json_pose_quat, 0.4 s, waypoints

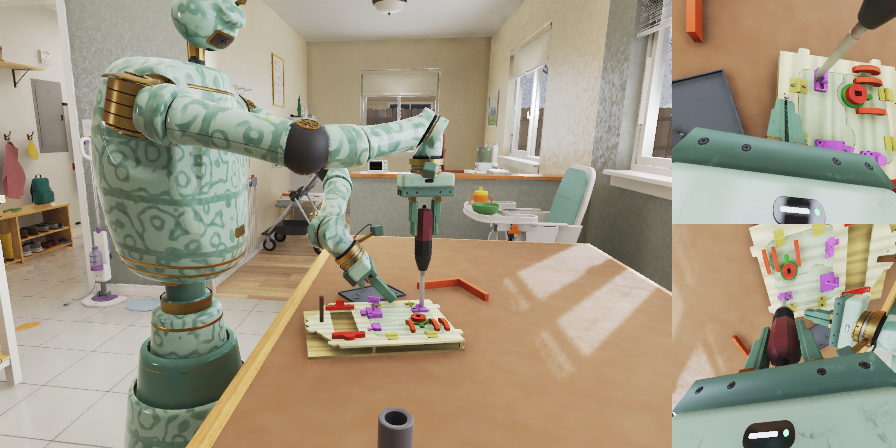R 585 -49 207, 1 -1 -100, -96 -26 -1, 34. L 515 -15 38, 68 10 -73, 14 -99 0, 2. Base. Camera 536 -992 410, -15 97 -20, 99 15 0
{"right": {"position": [0.585, -0.049, 0.207], "rotation": [0.000, -0.795, 0.606, -0.007], "gripper": 0.034}, "left": {"position": [0.515, -0.015, 0.038], "rotation": [0.027, -0.927, -0.062, -0.370], "gripper": 0.002}, "base": [0.000, 0.000, 0.000]}

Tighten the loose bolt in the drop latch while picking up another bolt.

{"right": {"position": [0.586, -0.049, 0.214], "rotation": [-0.004, -0.798, 0.603, -0.001], "gripper": 0.024}, "left": {"position": [0.515, -0.014, 0.032], "rotation": [0.025, -0.928, -0.065, -0.365], "gripper": 0.000}}
